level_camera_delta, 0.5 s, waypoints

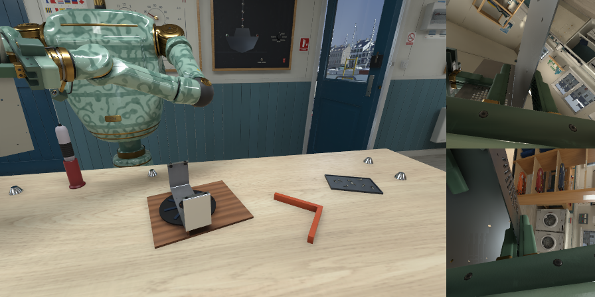R -488 -102 331, 67 46 -58, 34 -89 -31, 1. L -435 -15 372, -66 0 -75, 67 45 -59, 30. Base. Camera 364, 0 35 94, 100 1 0

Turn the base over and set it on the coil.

R500499501500500500525 L501500501500500500470 B500500500
